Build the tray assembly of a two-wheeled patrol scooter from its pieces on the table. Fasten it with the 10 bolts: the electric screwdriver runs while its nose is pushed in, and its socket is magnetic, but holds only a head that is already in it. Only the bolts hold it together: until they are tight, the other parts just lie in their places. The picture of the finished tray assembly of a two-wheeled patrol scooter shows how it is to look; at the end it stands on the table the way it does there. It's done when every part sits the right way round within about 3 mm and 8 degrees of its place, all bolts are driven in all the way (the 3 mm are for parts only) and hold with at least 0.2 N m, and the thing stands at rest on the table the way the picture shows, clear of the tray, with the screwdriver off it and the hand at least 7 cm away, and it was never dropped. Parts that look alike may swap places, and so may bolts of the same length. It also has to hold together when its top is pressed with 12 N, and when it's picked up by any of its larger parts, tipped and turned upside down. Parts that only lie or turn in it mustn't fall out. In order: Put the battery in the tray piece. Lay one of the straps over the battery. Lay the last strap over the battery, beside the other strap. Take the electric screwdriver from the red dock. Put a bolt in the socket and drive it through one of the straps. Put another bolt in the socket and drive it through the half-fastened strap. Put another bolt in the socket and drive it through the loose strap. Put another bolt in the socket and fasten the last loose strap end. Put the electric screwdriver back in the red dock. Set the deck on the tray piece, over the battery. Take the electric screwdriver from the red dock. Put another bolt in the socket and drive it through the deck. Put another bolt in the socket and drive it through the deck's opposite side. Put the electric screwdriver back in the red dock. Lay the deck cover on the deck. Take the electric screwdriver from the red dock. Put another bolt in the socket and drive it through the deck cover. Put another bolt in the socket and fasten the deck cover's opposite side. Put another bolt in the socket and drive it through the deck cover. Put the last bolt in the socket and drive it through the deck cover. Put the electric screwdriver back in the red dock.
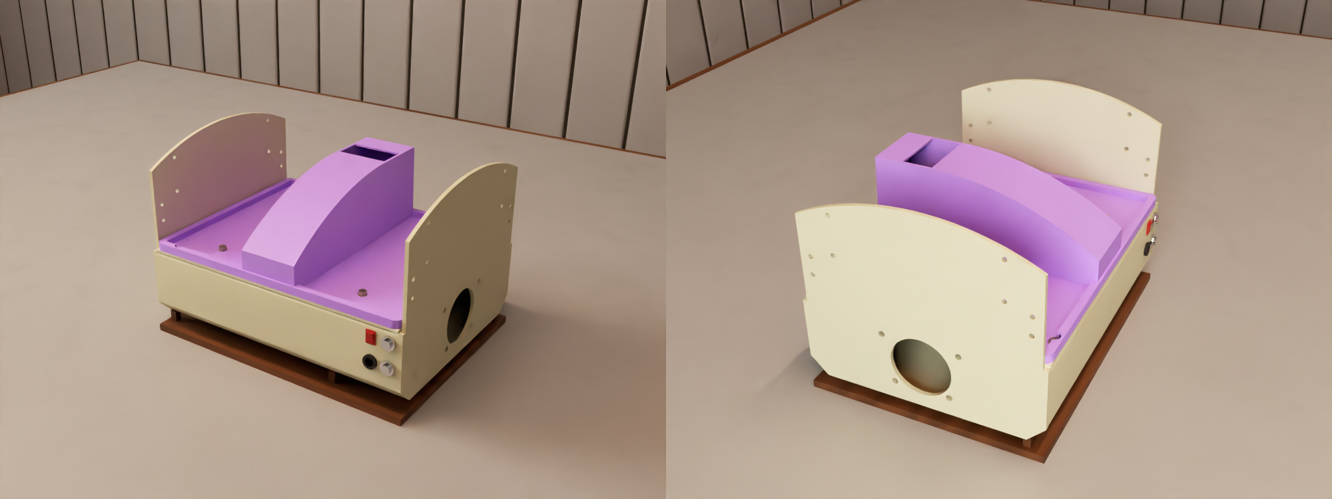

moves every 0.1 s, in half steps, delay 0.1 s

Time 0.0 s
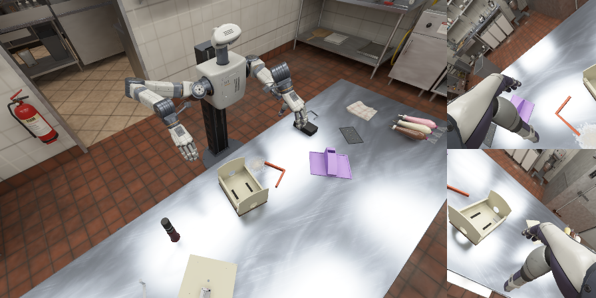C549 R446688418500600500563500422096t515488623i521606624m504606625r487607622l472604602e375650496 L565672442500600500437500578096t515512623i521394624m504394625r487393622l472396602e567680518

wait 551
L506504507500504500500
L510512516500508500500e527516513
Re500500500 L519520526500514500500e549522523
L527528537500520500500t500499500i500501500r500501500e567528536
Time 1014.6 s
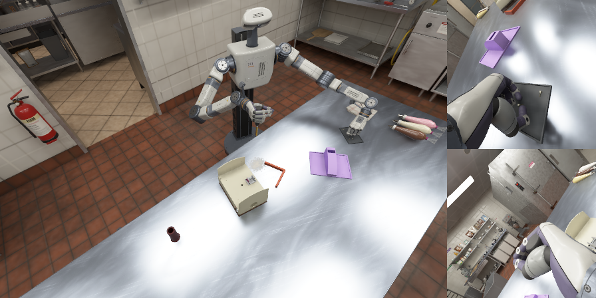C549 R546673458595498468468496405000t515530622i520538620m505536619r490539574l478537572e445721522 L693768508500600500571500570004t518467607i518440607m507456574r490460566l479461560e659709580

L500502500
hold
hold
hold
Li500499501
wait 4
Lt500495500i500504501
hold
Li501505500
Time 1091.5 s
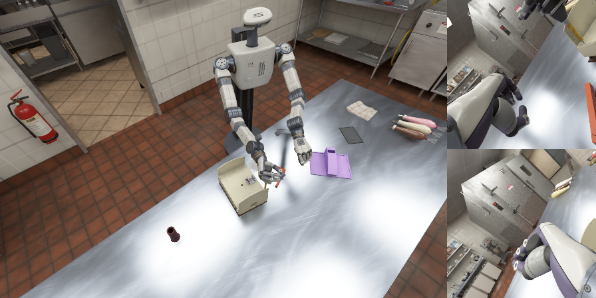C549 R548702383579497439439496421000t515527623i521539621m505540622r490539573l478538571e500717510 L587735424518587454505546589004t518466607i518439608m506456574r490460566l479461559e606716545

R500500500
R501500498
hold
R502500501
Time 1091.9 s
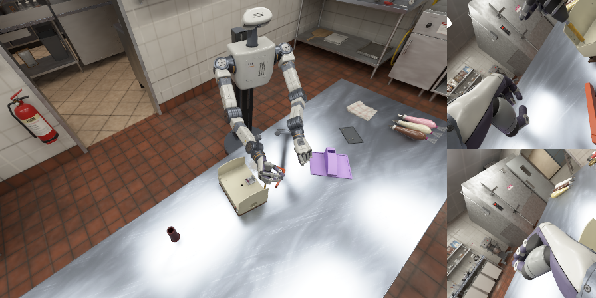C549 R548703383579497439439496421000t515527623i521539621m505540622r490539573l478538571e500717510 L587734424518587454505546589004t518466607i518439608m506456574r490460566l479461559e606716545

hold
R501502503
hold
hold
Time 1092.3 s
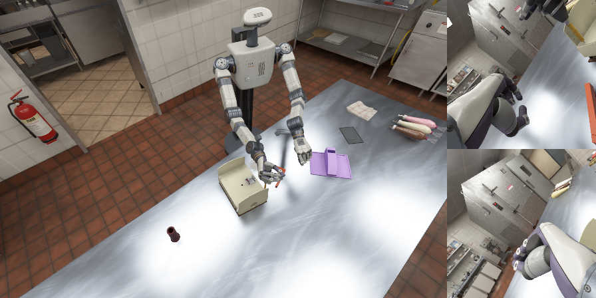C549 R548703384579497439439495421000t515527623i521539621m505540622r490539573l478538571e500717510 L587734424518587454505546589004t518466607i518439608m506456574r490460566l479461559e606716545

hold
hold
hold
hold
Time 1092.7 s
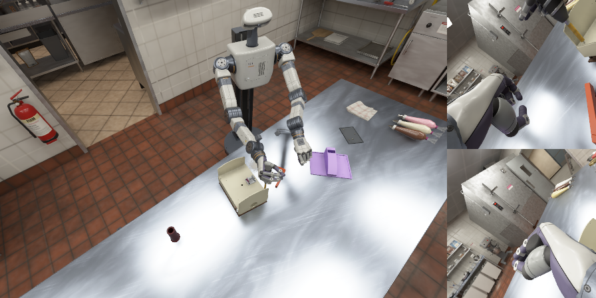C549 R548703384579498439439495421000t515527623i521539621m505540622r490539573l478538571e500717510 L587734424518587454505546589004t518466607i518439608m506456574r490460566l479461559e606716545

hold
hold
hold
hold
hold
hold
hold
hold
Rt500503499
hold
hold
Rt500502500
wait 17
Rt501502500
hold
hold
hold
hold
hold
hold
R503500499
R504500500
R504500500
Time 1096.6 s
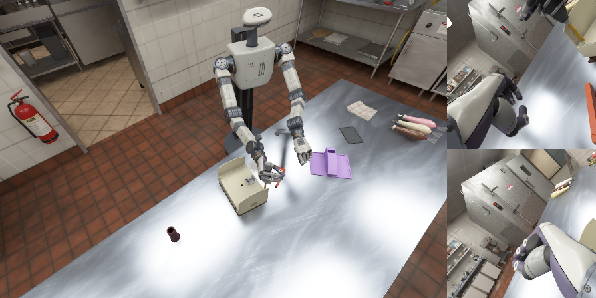C549 R548703384579498439439495421000t515527623i521539621m505540622r490539573l478538571e500717510 L587734424518587454505546589004t518466607i518439608m506456574r490460566l479461559e606716545

R503502499
R503502499
R503500499
hold
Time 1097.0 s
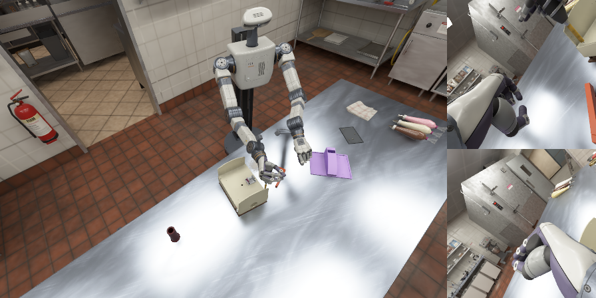C549 R549703384579498439439495421000t515527623i521539621m505540622r490539573l478538571e501716509 L587734424518587454505546589004t518466607i518439608m506456574r490460566l479461559e606716545

R501500498
R498502499
R497502501
hold
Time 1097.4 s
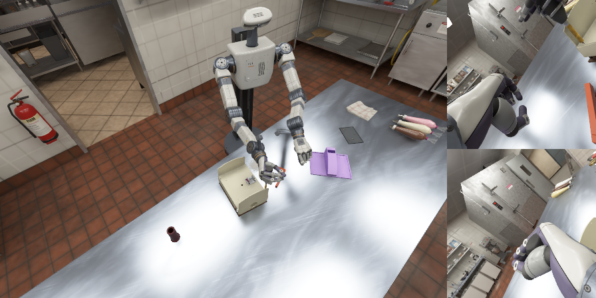C549 R549703383579498439439495421000t515527623i521539621m505540622r490539573l478538571e501716509 L587734424518587454505546589004t518466607i518439608m506456574r490460566l479461559e606716545

R497502501
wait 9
Rt500503499
hold
hold
Rt500502500
hold
hold
hold
hold
hold
hold
hold
hold
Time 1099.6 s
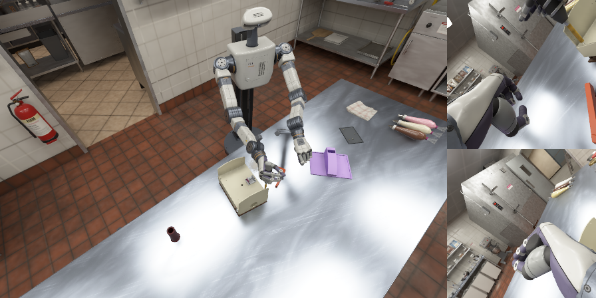C549 R548703384579498439439496421000t515527623i521539621m505540622r490539573l478538571e501716510 L587734424518587454505546589004t518466607i518439608m506456574r490460566l479461559e606716545

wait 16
R499502497
R497500496
hold
R496500498
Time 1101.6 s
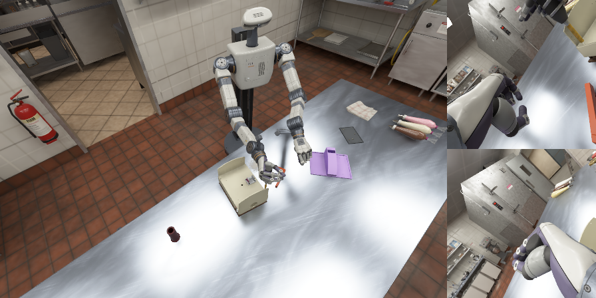C549 R548703383579498439439496421000t515527623i521540621m505540622r490539573l478538571e501716509 L587734424518587454505546589004t518466607i518439608m506456574r490460566l479461559e606716545

hold
R498492499
hold
hold
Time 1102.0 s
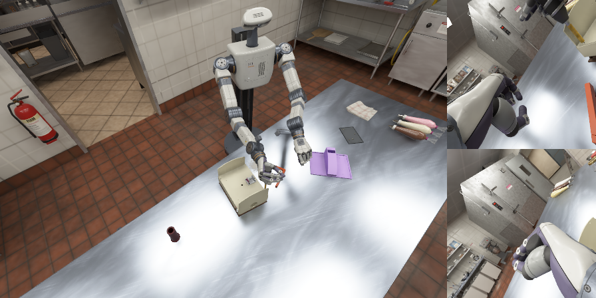C549 R548703383579497439439496421000t515527623i521540622m505540622r490539573l478538571e501716509 L587734424518587454505546589004t518466607i518439608m506456574r490460566l479461559e606716545

R499498502
R501498503
R503500504
hold
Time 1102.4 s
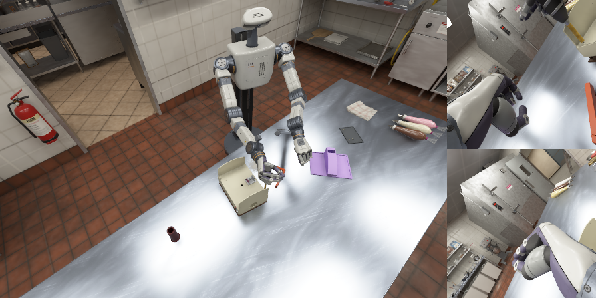C549 R548703383579497439439496421000t515527623i521540622m505540622r490539573l478538571e500716510 L587734424518587454505546589004t518466607i518439608m506456574r490460566l479461559e606716545

hold
hold
hold
hold
hold
hold
hold
hold
hold
hold
hold
hold
hold
hold
hold
Rt501502500
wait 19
R502500501
R502502501
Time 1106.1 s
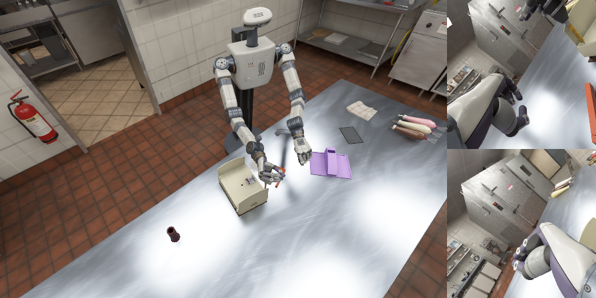C549 R548703383579497439439496421000t515527623i521540621m505540622r490539573l478538571e501717510 L587735424518587454505546589004t518466607i518439608m506456574r490460566l479461559e606716545

hold
R499500502t500503500
R499500502
hold
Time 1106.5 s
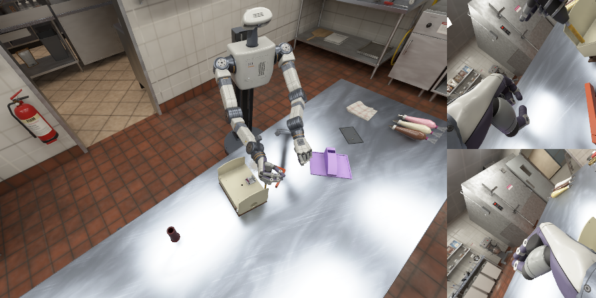C549 R548704384579497439439496421000t515527624i521540621m505540622r490539573l478538571e501717510 L587735424518587454505546589004t518466607i518439608m506456574r490460566l479461559e606716545

hold
R503500499t500503499
hold
hold
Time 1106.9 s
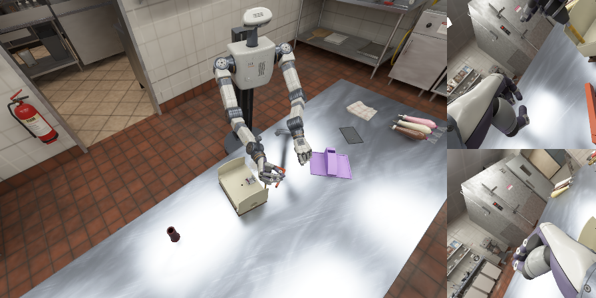C549 R548704383579497439439496421000t515527623i521540622m505540622r490539573l478538571e501717510 L587734424518587454505546589004t518466607i518439608m506456574r490460566l479461559e606716545

hold
hold
hold
hold
hold
hold
hold
Rt501502500
hold
hold
hold
hold
hold
hold
hold
hold
Rt500502500
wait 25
R500500500
hold
R500502500
hold
hold
hold
hold
hold
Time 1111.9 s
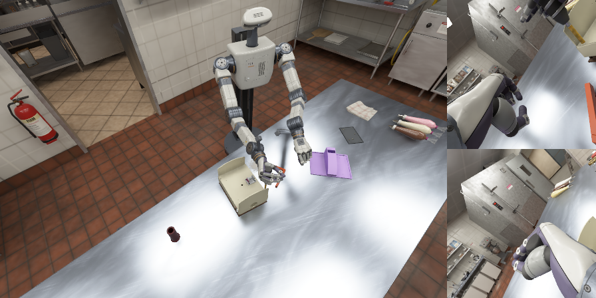C549 R548704384579498439439495421000t515527623i521540621m505540622r490539573l478538571e501717510 L587734424518587454505546589004t518466607i518439608m506456574r490460566l479461559e606716545

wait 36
R500504500
R501506498
R501508498
R501508498
R500510500
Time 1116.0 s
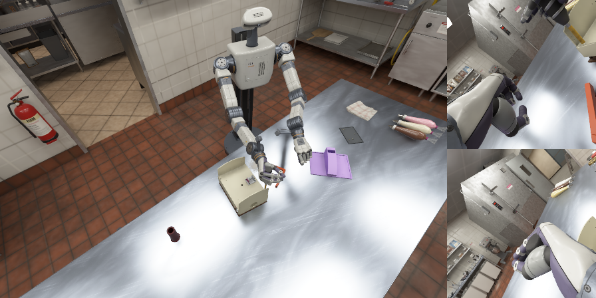C549 R548705383579498439439495421000t515527623i521540621m505540622r490539573l478538571e501716510 L587734424518587454505546589004t518466607i518439608m506456574r490460566l479461559e606716545

R500512500
hold
R499510497
hold
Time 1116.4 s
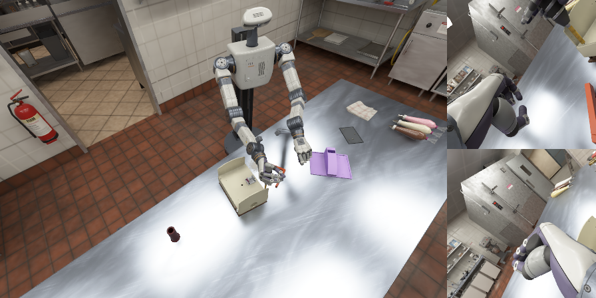C549 R549705384579498439439495421000t515527623i521540621m505540622r490539573l478538571e502716510 L587734424518587454505546589004t518466607i518439608m506456574r490460566l479461559e606716545

R498512499
R498512499
R498512499
hold
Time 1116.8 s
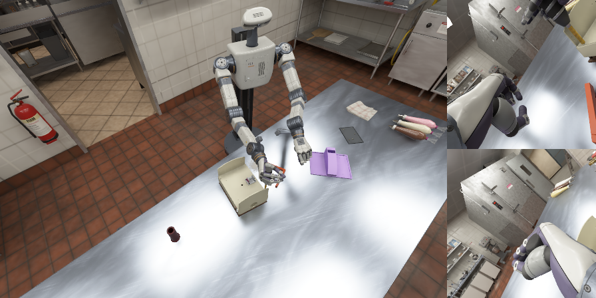C549 R549706383579499439439495421000t515527623i521540621m505540622r490539573l478538571e502716510 L587734424518587454505546589004t518466607i518439608m506456574r490460566l479461559e606716545

hold
hold
hold
hold
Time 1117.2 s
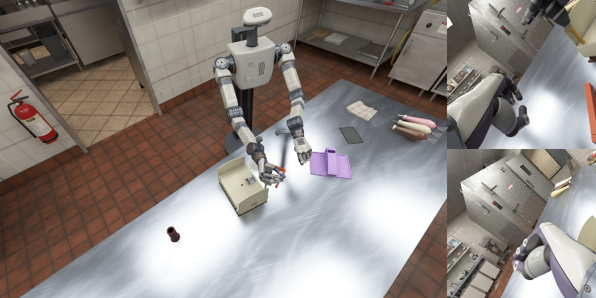C549 R549706383579499439439495421000t515527623i521540621m505540622r490539573l478538571e502716510 L587734424518587454505546589004t518466607i518439608m506456574r490460566l479461559e606716545

hold
hold
R498510499
hold
